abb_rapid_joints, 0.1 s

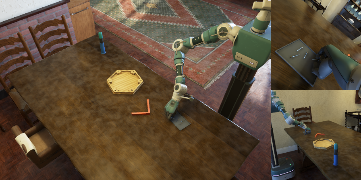R joints 19 52 -61 98 8 -36 67, 471 -187 759, 6 11 -99, 99 9 7, 4, tips 18 34 106, 18 61 108, 6 44 74, -10 41 66, -21 39 59. Torso joints 793. Base. Camera 1261 322 2011, -46 -52 -72, -73 68 -2
MoveAbsJ [19.5,52.3,-61.4,98.5,7.7,-35.7,67.0], vmax, fine, tool0;
g_MoveTo 3.8;
Set_thumb [17.6,33.7,105.7];
Set_index [18.1,61.3,107.6];
Set_middle [6.1,43.7,74.1];
Set_ring [-10.1,40.6,65.7];
Set_little [-21.0,38.9,59.5];
Set_torso [792.6];
Set_base [0.0,0.0,0.0];

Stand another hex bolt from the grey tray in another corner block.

MoveAbsJ [19.4,52.2,-61.4,98.2,7.5,-35.6,67.0], vmax, fine, tool0;
g_MoveTo 2.9;
Set_thumb [17.6,34.8,105.6];
Set_index [18.1,59.3,106.6];
Set_middle [6.1,43.8,73.2];
Set_ring [-10.1,40.7,65.3];
Set_little [-20.8,38.8,59.4];
Set_base [0.0,-0.1,0.0];
